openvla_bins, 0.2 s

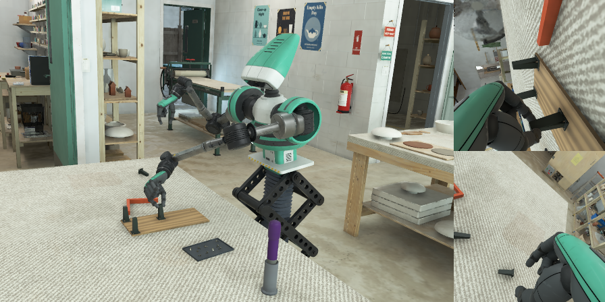R -306 -147 2099, -5 97 25, -87 8 -48, 19, tips 15 23 125, 15 71 126, 6 43 74, -10 40 66, -21 39 60. L -262 207 1624, 39 76 -53, 86 -10 50, 3, tips 16 -33 124, 16 -56 125, 7 -45 63, -10 -43 56, -22 -42 51. Base. Camera 686, 5 -97 -25

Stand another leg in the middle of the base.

128 128 128 128 128 128 51 128 128 128 128 128 128 128 128 128 128 128 128 128 128 128 127 128 129 128 128 128 0 128 128 128 128 128 128 128 128 128 128 128 128 128 128 128 128 128 128
